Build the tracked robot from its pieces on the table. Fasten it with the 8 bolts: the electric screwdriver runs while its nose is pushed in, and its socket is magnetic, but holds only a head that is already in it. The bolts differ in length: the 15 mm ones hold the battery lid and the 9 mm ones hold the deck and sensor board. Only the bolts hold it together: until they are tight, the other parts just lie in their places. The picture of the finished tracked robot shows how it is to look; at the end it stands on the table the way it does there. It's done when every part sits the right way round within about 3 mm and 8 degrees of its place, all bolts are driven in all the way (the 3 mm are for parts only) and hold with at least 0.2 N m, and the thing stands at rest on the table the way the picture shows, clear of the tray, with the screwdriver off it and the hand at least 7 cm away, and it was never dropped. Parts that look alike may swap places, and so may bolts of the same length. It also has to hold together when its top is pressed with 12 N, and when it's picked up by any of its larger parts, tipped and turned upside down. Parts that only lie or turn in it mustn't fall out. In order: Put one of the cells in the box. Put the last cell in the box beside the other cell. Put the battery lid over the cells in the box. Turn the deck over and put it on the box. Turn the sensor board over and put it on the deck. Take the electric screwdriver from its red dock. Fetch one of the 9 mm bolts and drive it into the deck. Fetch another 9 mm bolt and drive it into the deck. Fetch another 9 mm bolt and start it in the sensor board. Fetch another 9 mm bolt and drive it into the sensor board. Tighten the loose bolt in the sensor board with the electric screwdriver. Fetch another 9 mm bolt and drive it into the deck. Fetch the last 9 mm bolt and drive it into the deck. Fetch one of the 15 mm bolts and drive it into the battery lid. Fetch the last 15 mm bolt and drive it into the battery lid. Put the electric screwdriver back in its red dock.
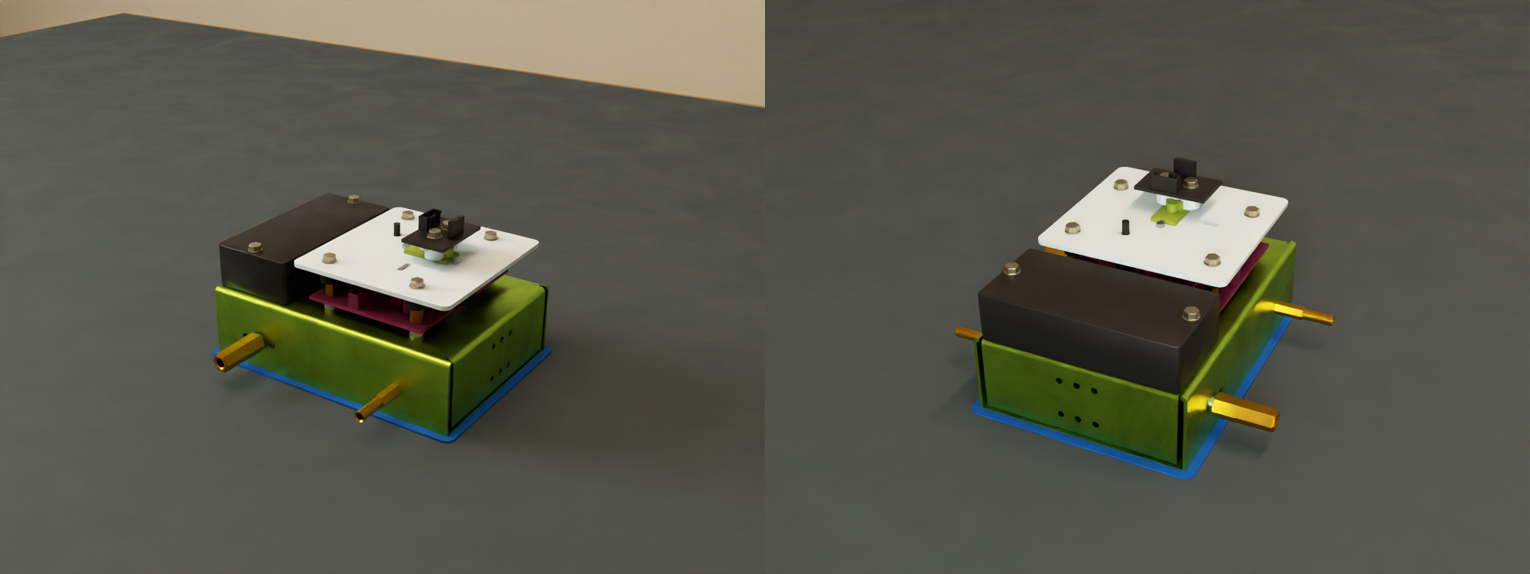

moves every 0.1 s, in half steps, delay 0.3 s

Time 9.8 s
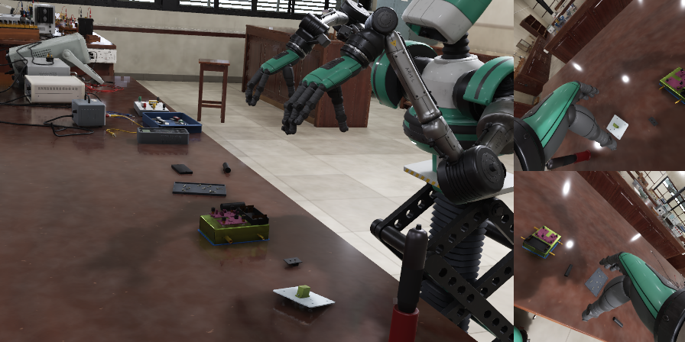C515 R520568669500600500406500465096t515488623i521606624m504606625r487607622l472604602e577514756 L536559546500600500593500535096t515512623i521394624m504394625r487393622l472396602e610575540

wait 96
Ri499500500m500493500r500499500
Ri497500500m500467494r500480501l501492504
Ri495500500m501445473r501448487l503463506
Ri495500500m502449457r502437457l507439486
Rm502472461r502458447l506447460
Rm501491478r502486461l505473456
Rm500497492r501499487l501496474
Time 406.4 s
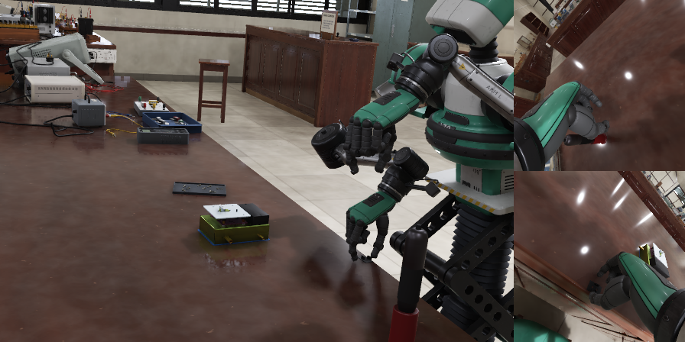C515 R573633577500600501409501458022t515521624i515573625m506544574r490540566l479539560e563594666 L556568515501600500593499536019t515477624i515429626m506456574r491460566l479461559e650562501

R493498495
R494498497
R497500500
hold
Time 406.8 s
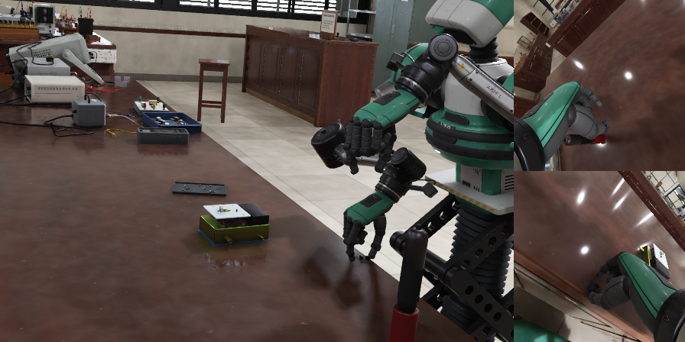C515 R572633576500600501409501458022t515521625i515573625m506544574r490540566l479539560e562593666 L556568515501600500593499536019t515477624i515429626m506456574r491460566l479461559e650562501

hold
hold
hold
hold
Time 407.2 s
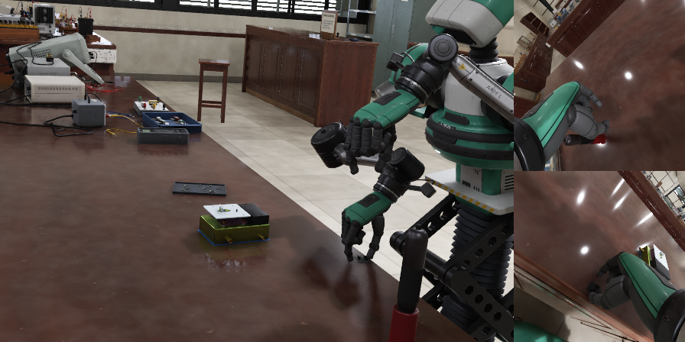C515 R571633576500600501409501458022t515521625i515573625m506544574r490540566l479539560e562593666 L556568515501600500593499536019t515477624i515429626m506456574r491460566l479461559e650562501

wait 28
R501498501500504500500
R504498502500510500500
R507498502499514501500
R504498502499516501500
R503500503500516500500
R501500504500516500500
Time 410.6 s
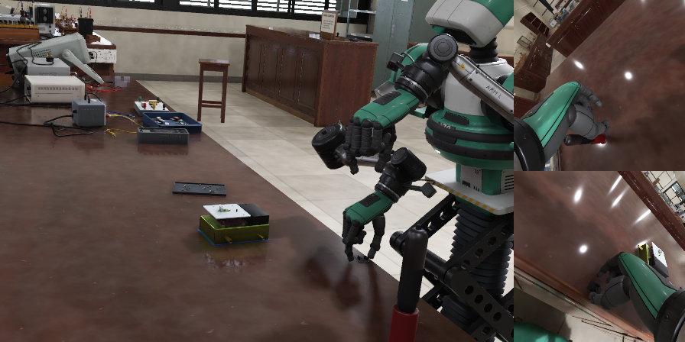C515 R571633576501600501408501462022t515521625i515573625m506544574r490540566l479539560e563594666 L556568515501600500593499536019t515477624i515429626m506456574r491460566l479461559e650562501

R501500504500516500500
R501498504500516500500
R501498501500514500500
hold
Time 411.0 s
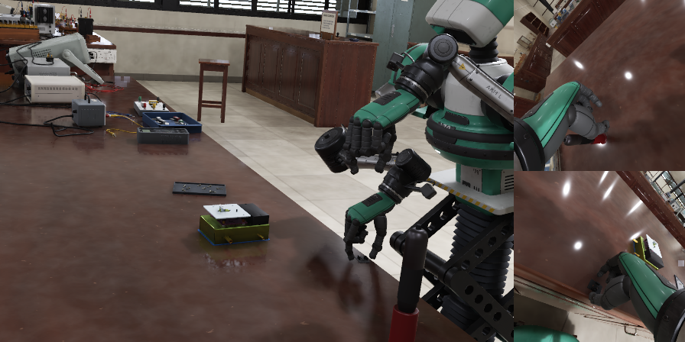C515 R572633577500600500404500473022t515521625i515573625m506544574r490540566l479539560e565596663 L556568515501600500593499536019t515477624i515429626m506456574r491460566l479461559e650562501

hold
hold
hold
hold
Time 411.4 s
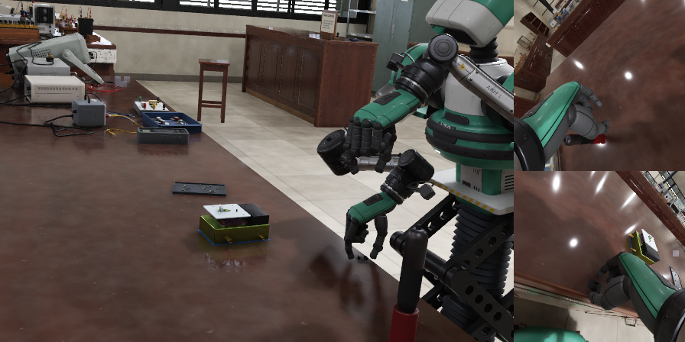C515 R572633577500600500402500481022t515521625i515573625m506544574r490540566l479539560e567597662 L556568515501600500593499536019t515477624i515429626m506456574r491460566l479461559e650562501

R501502501
R501504501
R500506500e496496501
R499506501
R500500500
hold
Ri499500500
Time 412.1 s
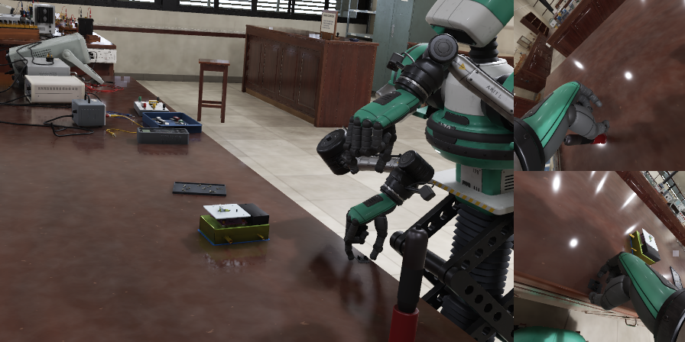C515 R572634577500600500402500481022t515521625i515572625m506544574r490540566l479539560e566596662 L556568515501600500593500536019t515477624i515429626m506456574r491460566l479461559e650561501

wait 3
Rt500502500i500499500
Rt500506500i500495500
R500500503
Ri500495500
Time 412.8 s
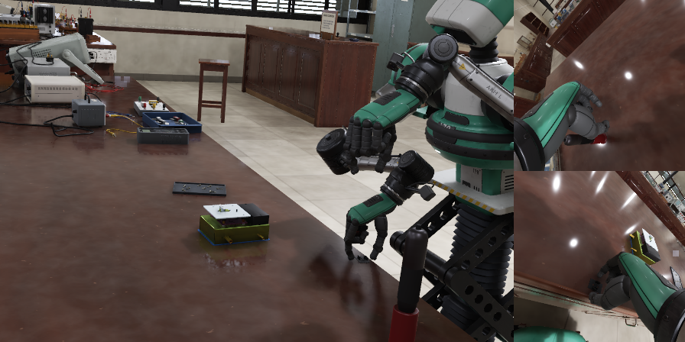C515 R572633577500600500402500481022t515521625i515572625m506544574r490540566l479539560e566596662 L556568515501600500593499536019t515477624i515429626m506456574r491460566l479461559e650562501

Rt500503499
Rt500504499i500496499m500500498r500500498l500500498
Rm500500497r500500497
R500500500m500500497l500500497
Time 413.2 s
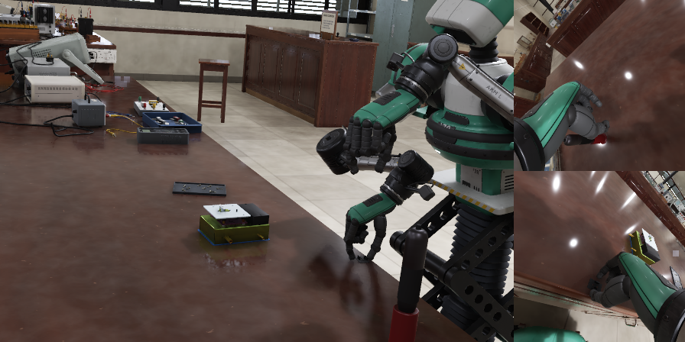C515 R572633578500600500402500481015t515527624i515569626m506544574r490540566l479539560e566596662 L556568515501600500593499536019t515477624i515429626m506456574r491460566l479461559e650562501

Rm500500498r499501498l500501498
Rm500500498
Ri500499500r500501499
Rr500500499
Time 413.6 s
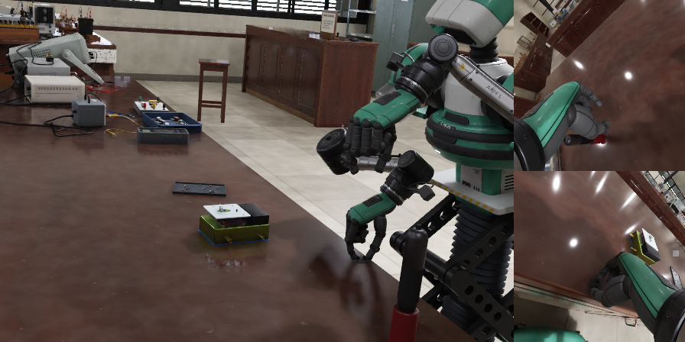C515 R572634578500600500402500481009t515530624i515565625m507544571r490540563l479539557e566596662 L556568515501600500593499536019t515477624i515429626m506456574r491460566l479461559e650562501

Rt500501500
Ri500499500
hold
Rt500501500
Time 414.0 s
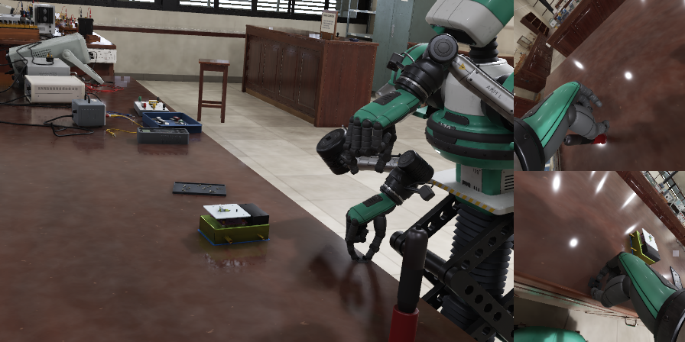C515 R572634578500600500402500481008t515531624i515564625m507544569r490541562l479540556e566596662 L556568515501600500593499536019t515477624i515429626m506456574r491460566l479461559e650562501

hold
Ri500499500
Rt500501500
hold
hold
Rt500502500i500498500
hold
hold
Rt500502500i500498500
Ri500497499
Rt500503499
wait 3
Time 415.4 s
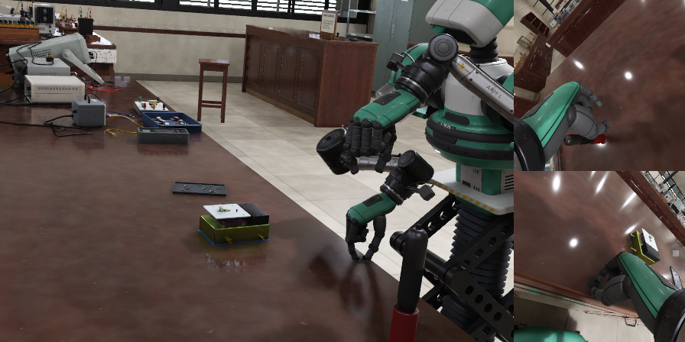C515 R572633578500600500402500481007t515532624i515563625m507544569r490541562l479540556e566596662 L556568515501600500593499536019t515477624i515429626m506456574r491460566l479461559e650562501

hold
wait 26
R497494500
R493486498
R480478496
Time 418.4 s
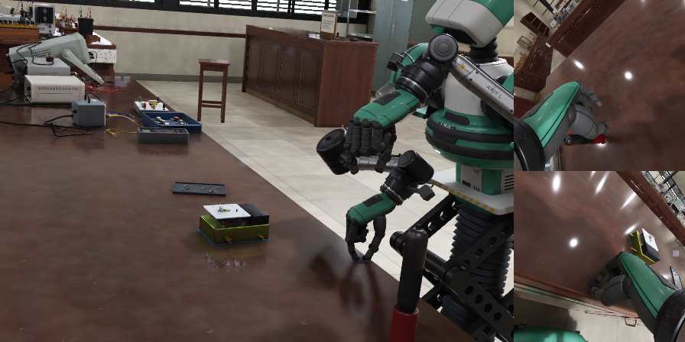C515 R572633578500600500402500481006t515532624i515563625m507544569r490541562l479540556e566596662 L556568515501600500593499536019t515477624i515429626m506456574r491460566l479461559e650562501

R463474493
R452472493
R449470495
R446464501500498500500
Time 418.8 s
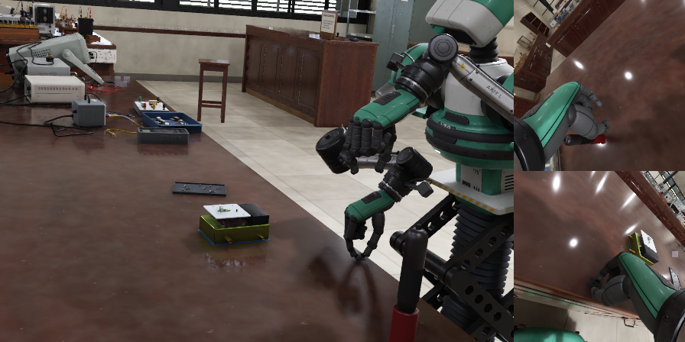C515 R569630577500600500402500481006t515532624i515563625m507544569r490541562l479540556e564594662 L556568515501600500593499536019t515477624i515429626m506456574r491460566l479461559e650562501

R442456508500496500500
R434450517500494500500
R427450524500494500500
R420454531500492500500
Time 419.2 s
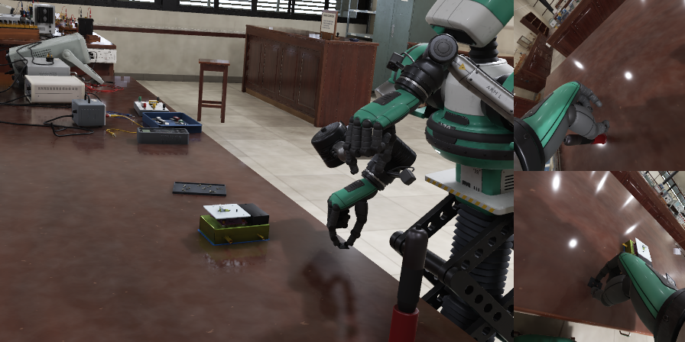C515 R559625576501600500402501480006t515532624i515563625m507544569r490541562l479540556e562592663 L556568515501600500593499536019t515477624i515429626m506456574r491460566l479461559e650562501

R417462534500492500500
R412466535499492501500
R410472535499492501500e481470547
R411474533500490500500
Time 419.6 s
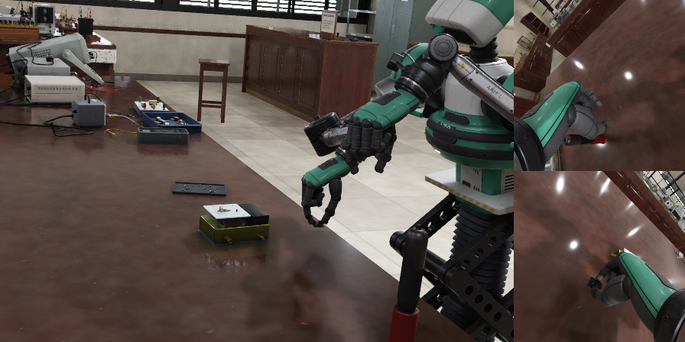C515 R542613582501600500403501474006t515532624i515563625m507544569r490541562l479540556e556585672 L556568515501600500593499536019t515477624i515429626m506456574r491460566l479461559e650562501

R412478532500490500500
R411484531499492501500
R408488533499492501500
R408496533500492500500
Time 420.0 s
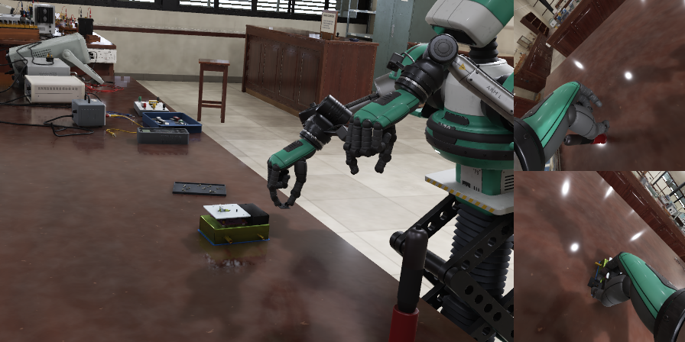C515 R525608588501600500405501469006t515532624i515563625m507544569r490541562l479540556e553580679 L556568515501600500593499536019t515477624i515429626m506456574r491460566l479461559e650562501

R411506531500492500500
R427516524499492501500
R448524518499494501500
R471530510
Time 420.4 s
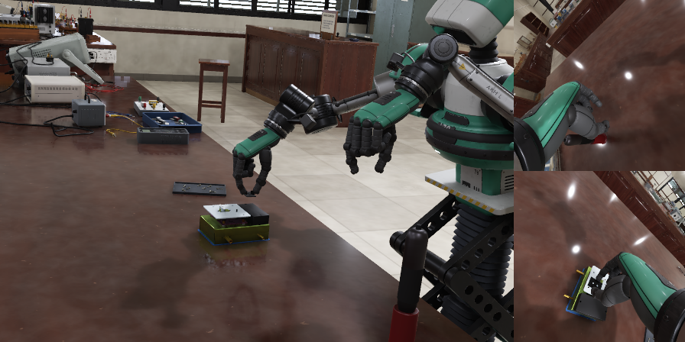C515 R506606595501600500407501463006t515532624i515563625m507544569r490541562l479540556e552576685 L556568515501600500593500536019t515477624i515429626m506456574r491460566l479461559e650562501

R490532504
R500524500e503502503
hold
hold
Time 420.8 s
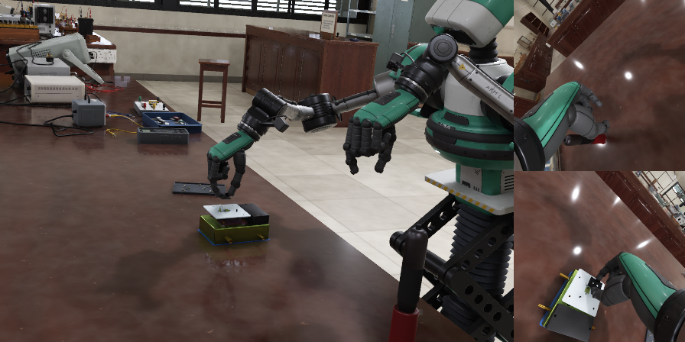C515 R494611599501600500409501459006t515532624i515563625m507544569r490541562l479540556e552576686 L556568515501600500593499536019t515477624i515429626m506456574r491460566l479461559e650562501

hold
hold
hold
hold
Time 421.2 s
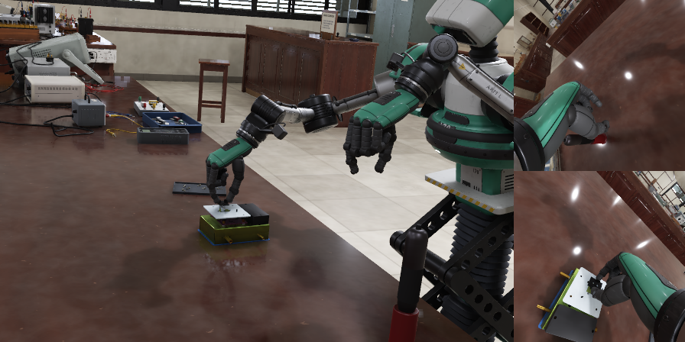C515 R494614599501600500409501459006t515532624i515563625m507544569r490541562l479540556e552577686 L556568515501600500593499536019t515477624i515429626m506456574r491460566l479461559e650561501

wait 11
Rt501503500
hold
hold
Rt500503499
hold
hold
